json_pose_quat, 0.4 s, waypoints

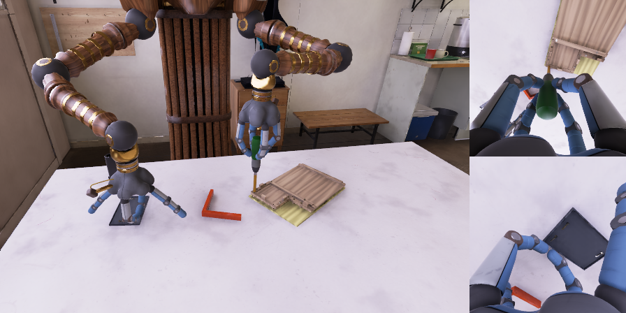R 726 -267 27, 0 0 -100, -97 25 0, 4, tips 0 -12 162, 146 0 158, 0 12 163, -146 0 158. L 664 132 193, 0 -3 -100, -4 100 -3, 29, tips 0 25 178, 24 0 178, 0 -24 178, -24 0 178. Base. Camera 1467 -108 629, -86 18 -48, 19 98 1
{"right": {"position": [0.726, -0.267, 0.027], "rotation": [0.000, 0.614, -0.789, -0.002], "gripper": 0.004, "thumb": [0.000, -0.012, 0.162], "index": [0.146, 0.000, 0.158], "middle": [0.000, 0.012, 0.163], "ring": [-0.146, 0.000, 0.158]}, "left": {"position": [0.664, 0.132, 0.193], "rotation": [0.002, -0.018, 1.000, -0.017], "gripper": 0.029, "thumb": [0.000, 0.025, 0.178], "index": [0.024, 0.000, 0.178], "middle": [0.000, -0.024, 0.178], "ring": [-0.024, 0.000, 0.178]}, "base": [0.000, 0.000, 0.000]}

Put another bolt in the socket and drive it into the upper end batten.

{"right": {"position": [0.726, -0.267, 0.026], "thumb": [0.000, -0.011, 0.162]}, "left": {"position": [0.664, 0.132, 0.188], "gripper": 0.014, "thumb": [0.001, -0.003, 0.161], "index": [-0.015, -0.002, 0.151], "middle": [-0.002, 0.016, 0.149], "ring": [0.013, 0.000, 0.153]}}
